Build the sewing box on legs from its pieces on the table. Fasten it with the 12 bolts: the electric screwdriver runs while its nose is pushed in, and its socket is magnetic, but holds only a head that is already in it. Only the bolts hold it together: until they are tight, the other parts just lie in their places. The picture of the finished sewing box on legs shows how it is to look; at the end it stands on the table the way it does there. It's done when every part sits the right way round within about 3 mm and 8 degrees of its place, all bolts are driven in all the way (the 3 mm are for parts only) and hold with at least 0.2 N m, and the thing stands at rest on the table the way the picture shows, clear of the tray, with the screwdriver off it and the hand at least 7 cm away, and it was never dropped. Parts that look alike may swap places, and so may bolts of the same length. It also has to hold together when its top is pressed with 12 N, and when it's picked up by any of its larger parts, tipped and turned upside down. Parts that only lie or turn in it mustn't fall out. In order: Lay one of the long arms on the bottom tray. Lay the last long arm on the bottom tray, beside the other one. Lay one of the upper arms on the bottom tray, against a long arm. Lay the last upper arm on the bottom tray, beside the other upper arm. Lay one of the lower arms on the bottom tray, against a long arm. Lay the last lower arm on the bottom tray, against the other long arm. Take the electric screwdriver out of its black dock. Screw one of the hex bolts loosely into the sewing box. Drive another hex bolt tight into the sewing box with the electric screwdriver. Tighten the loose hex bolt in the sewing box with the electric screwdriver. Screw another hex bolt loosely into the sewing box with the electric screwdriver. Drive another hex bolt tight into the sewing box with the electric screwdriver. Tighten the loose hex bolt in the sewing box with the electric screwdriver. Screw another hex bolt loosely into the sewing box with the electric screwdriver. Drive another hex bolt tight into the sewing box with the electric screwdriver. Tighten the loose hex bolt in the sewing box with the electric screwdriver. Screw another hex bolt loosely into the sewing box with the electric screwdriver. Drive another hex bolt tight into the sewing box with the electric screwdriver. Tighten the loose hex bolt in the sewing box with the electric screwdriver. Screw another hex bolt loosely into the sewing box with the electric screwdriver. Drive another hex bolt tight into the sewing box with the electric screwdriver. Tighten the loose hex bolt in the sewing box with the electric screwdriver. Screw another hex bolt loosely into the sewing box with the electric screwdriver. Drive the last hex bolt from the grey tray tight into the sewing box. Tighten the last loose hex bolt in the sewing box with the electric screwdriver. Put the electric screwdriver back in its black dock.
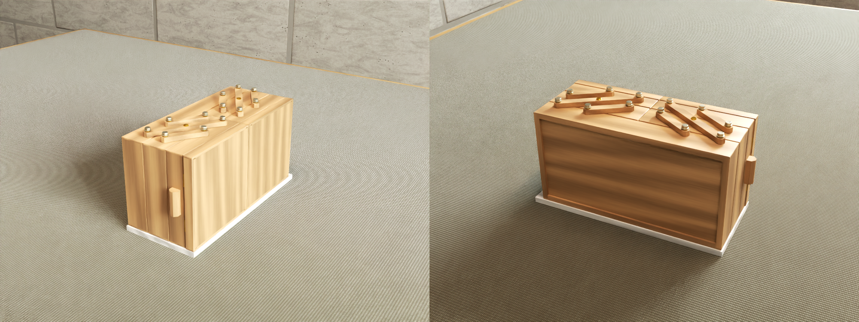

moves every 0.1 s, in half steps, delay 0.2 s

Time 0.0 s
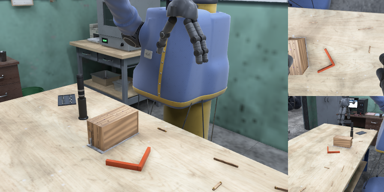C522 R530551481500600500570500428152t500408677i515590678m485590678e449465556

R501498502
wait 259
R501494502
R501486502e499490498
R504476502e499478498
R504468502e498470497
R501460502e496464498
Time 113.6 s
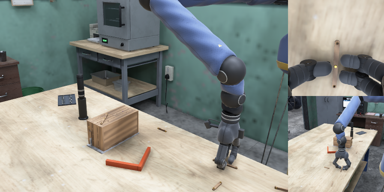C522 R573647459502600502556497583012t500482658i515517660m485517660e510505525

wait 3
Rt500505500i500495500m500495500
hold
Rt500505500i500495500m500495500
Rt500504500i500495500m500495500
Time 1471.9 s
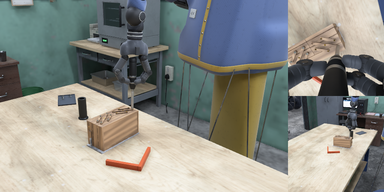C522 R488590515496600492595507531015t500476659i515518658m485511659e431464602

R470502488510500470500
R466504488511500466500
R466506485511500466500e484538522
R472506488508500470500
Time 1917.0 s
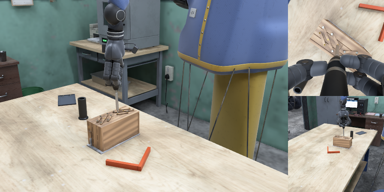C522 R472587503497600507483506402015t500476659i515515658m485513660e440455590

hold
hold
hold
hold
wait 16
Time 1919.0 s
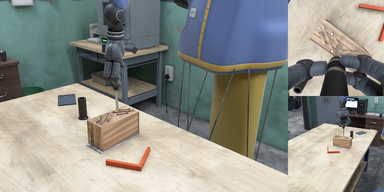C522 R472587503497600507483506402015t500476659i515515658m485513660e440455590

hold
hold
Rm500490495
hold
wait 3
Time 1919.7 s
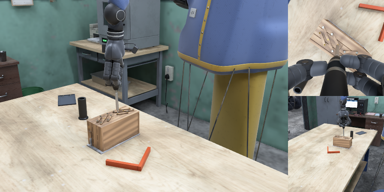C522 R472587503497600507483506402015t500476659i515515658m485513660e440455590

hold
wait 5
Ri500491495
hold
hold
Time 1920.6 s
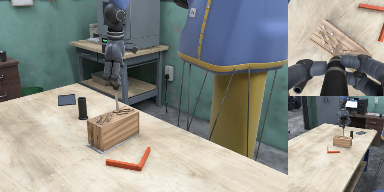C522 R472587503497600507483506402015t500476659i515515658m485513660e440455590

hold
hold
hold
hold
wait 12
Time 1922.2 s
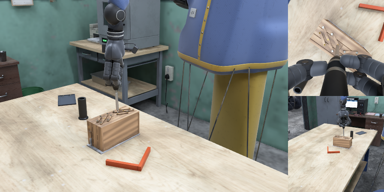C522 R472587503497600507483506402015t500476659i515515658m485513660e440455590

R502498498
R504502498
R504504498
hold
hold
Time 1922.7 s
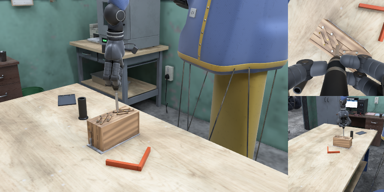C522 R472587503497600507483506402015t500476659i515515658m485513660e439456589

hold
hold
hold
hold
hold
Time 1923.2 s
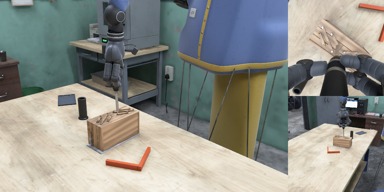C522 R472588503497600507483506402015t500476659i515515658m485513660e439456589

hold
hold
hold
hold
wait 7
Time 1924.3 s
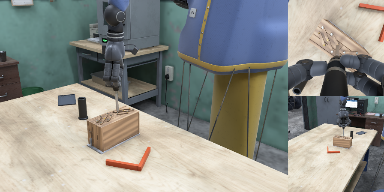C522 R472588503497600507483506402015t500476659i515515658m485513660e439456589

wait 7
Rm500490494
hold
hold
hold
hold
hold
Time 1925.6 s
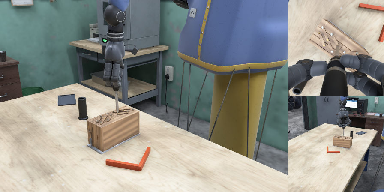C522 R472588503497600507483506402015t500476659i515515658m485513660e439456589

hold
hold
hold
Ri500491496
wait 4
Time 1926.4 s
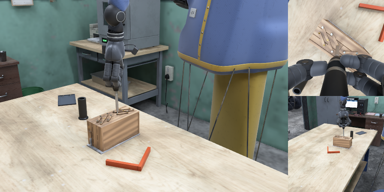C522 R472588503497600507483506402015t500476659i515515658m485513660e439456589

hold
hold
hold
hold
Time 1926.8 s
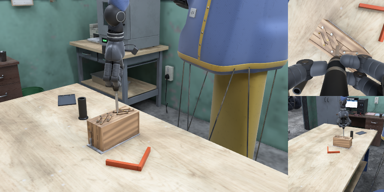C522 R472588503497600507483506402015t500476659i515515658m485513660e439456589

hold
hold
hold
hold
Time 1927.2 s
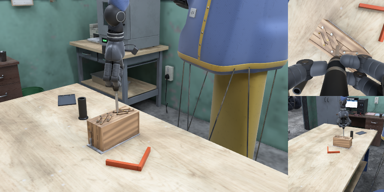C522 R472588503497600507483506402015t500476659i515515658m485513660e439456589

hold
hold
hold
hold
hold
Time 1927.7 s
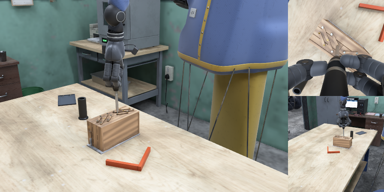C522 R472588503497600507483506402015t500476659i515515659m485513660e439456589

hold
hold
hold
hold
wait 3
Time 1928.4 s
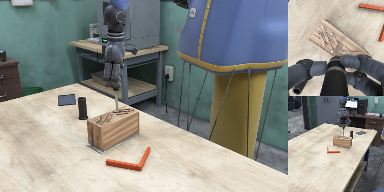C522 R472588503497600507483506402015t500476659i515515659m485513660e439456589

hold
hold
hold
hold
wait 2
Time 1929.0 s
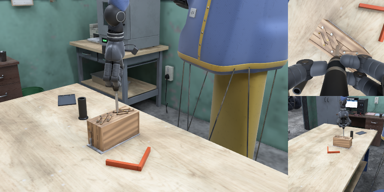C522 R472588503497600507483506402015t500476659i515515659m485513660e439456589

R502496500
R502498502i500491495
R502498504
R500498504
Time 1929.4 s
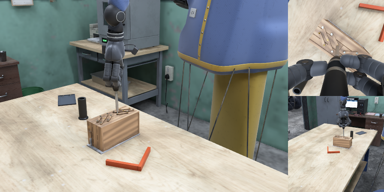C522 R472588503497600507483506402015t500476659i515515658m485513660e439456590

R500496502
R500496502
hold
hold
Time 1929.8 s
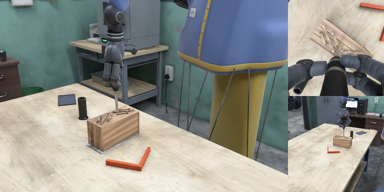C522 R472588504497600507483506402015t500476659i515515658m485513660e439456590

hold
hold
hold
hold
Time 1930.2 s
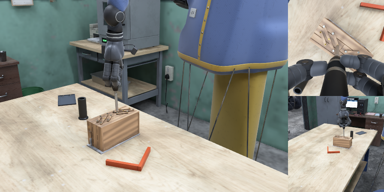C522 R472588504497600507483506402015t500476659i515515658m485513660e439456590

hold
hold
hold
hold
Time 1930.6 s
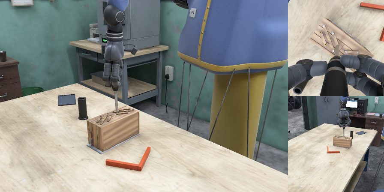C522 R472588504497600507483506402015t500476659i515515658m485513660e439456590

hold
hold
hold
hold
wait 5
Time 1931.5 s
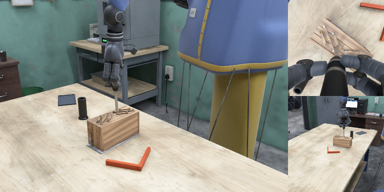C522 R472588504497600507483506402015t500476659i515515658m485513660e439456590

hold
hold
hold
hold
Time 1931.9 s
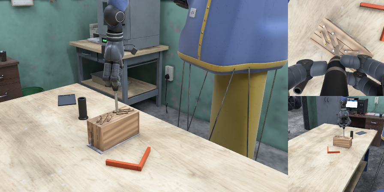C522 R472588504497600507483506402015t500476659i515515658m485513660e439456590

hold
hold
hold
hold
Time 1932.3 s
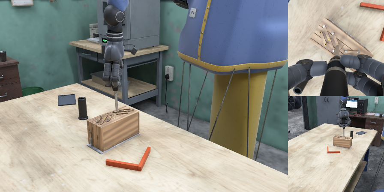C522 R472588504497600507483506402015t500476659i515515658m485513660e439456590

hold
hold
hold
hold
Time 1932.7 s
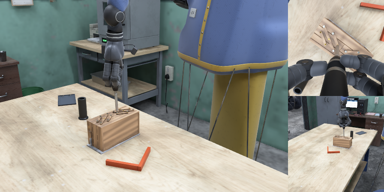C522 R472588504497600507483506402015t500476659i515515658m485513660e439456590

hold
hold
hold
hold
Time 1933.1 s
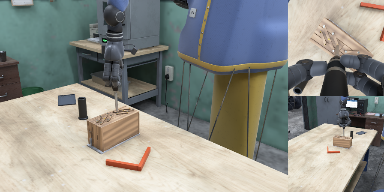C522 R472588504497600507483506402015t500476659i515515658m485513660e439456590

hold
hold
hold
hold
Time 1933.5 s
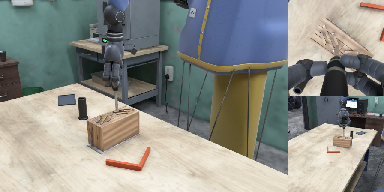C522 R472588504497600507483506402015t500476659i515515658m485513660e439456590

hold
hold
hold
hold
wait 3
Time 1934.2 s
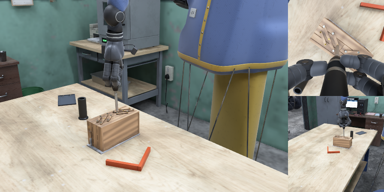C522 R472588504497600507483506402015t500476659i515515658m485513660e439456590

hold
hold
hold
hold
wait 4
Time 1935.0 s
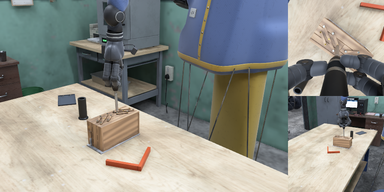C522 R472588504497600507483506402015t500476659i515515658m485513660e439456590

hold
hold
hold
hold
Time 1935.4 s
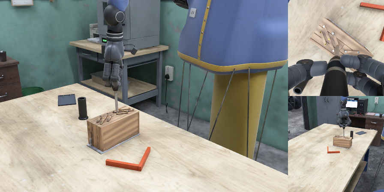C522 R472588504497600507483506402015t500476659i515515658m485513660e439456590

hold
hold
hold
hold
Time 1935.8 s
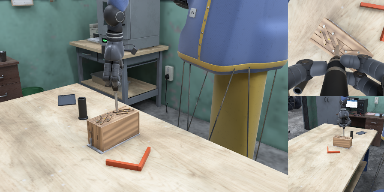C522 R472588504497600507483506402015t500476659i515515658m485513660e439456590

hold
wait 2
R504498500i500491496
R506500500
R504502500
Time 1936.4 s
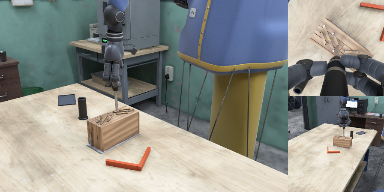C522 R472588504497600507483506402015t500476659i515515658m485513660e439456590

R504504498
R502504498
hold
hold
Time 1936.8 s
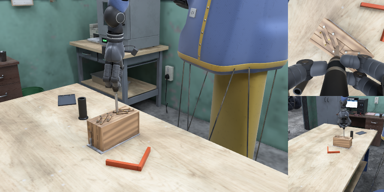C522 R472589504497600507483506402015t500476659i515515658m485513660e439457590

hold
hold
hold
hold
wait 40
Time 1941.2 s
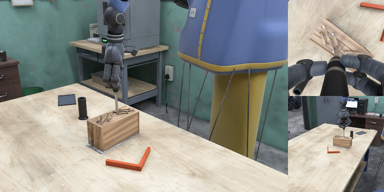C522 R472589504497600507483506402015t500476659i515515658m485513660e439457590

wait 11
Ri500491495
R504498498
hold
R506498496
R506498496m500491495
R506498494
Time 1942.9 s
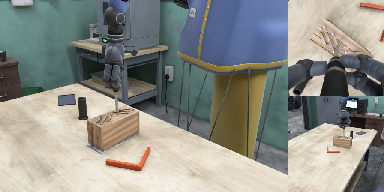C522 R472589504497600507483506402015t500476659i515515658m485513659e439457590

hold
R506496496
hold
R502498500
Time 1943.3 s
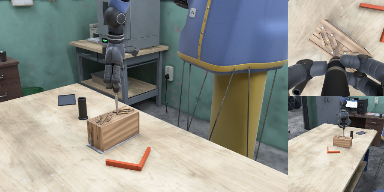C522 R472589504497600507483506402015t500477659i515515658m485513659e439457589

R500498502
R500498504
R500498502
R500498502
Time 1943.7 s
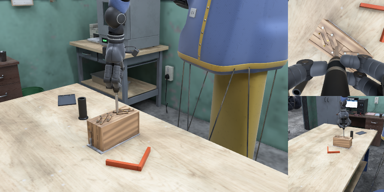C522 R472589504496600507483506402015t500477659i515515658m485513659e439457589

hold
hold
hold
hold
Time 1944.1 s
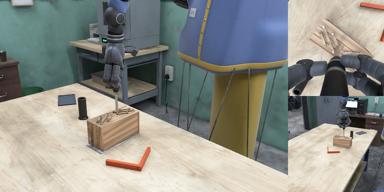C522 R472589504497600507483506402015t500476659i515515658m485513659e438457590

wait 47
Ri500490495
hold
hold
hold
hold
hold
R504500498
R504504498
hold
R502506500
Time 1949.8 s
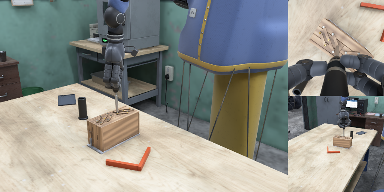C522 R472589504497600506483506402015t500476659i515515658m485513659e438457590

hold
hold
hold
hold
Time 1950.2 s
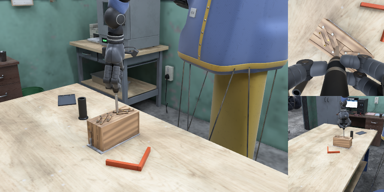C522 R472590504497600506483506402015t500476659i515515658m485513659e438458590

hold
hold
R504504500
hold
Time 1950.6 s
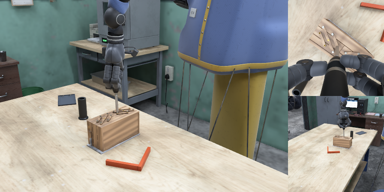C522 R472590504497600506483506402015t500477659i515515658m485513659e438458590

R502504500
hold
hold
hold
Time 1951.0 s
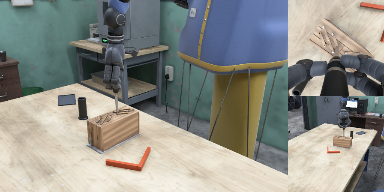C522 R472590504497600506483506402015t500477659i515515658m485513659e438458590

hold
R504504498
hold
R502504500
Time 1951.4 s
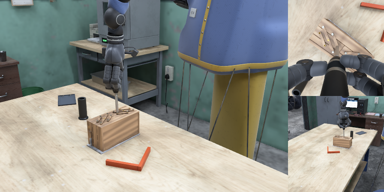C522 R472590504497600506483506402015t500477659i515515658m485513659e438458590

R502504500
hold
hold
R504504500
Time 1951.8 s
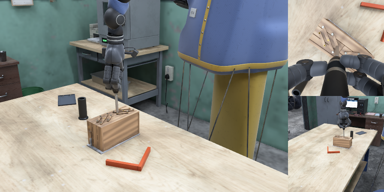C522 R472591504497600506483506402015t500477659i515515658m485513659e438458590

hold
Rm500491496
hold
R504504500
